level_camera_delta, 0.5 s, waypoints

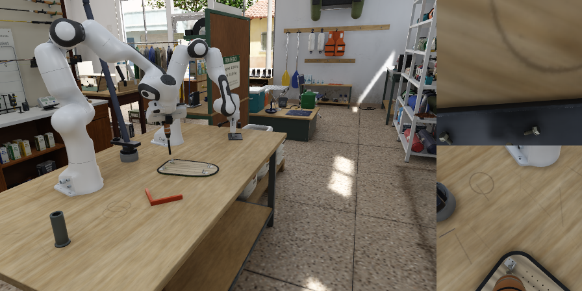R -276 371 1498, -18 83 53, 93 -3 37, 33. L 93 581 1979, 0 100 0, 7 0 100, 6. Camera 605, -1 32 95, 100 2 0

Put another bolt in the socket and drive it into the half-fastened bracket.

R500499500500500500490 L488506491500500500501
